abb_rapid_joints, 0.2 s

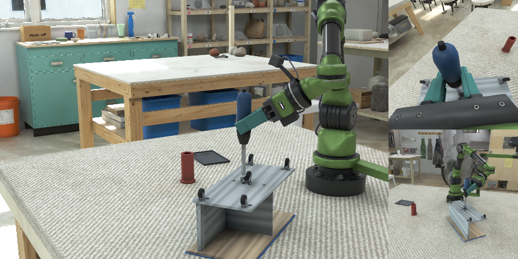R joints -29 17 18 103 -94 97 -91, 409 140 263, 57 -63 -53, -74 -67 0, 32. Camera 1087 1149 540, -46 -85 -23, -88 48 -2
MoveAbsJ [-28.8,17.2,18.3,102.7,-94.2,96.9,-91.2], vmax, fine, tool0;
g_MoveTo 32.4;

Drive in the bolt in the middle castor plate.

MoveAbsJ [-28.9,17.8,18.4,103.4,-94.4,96.3,-89.7], vmax, fine, tool0;
g_MoveTo 0.2;
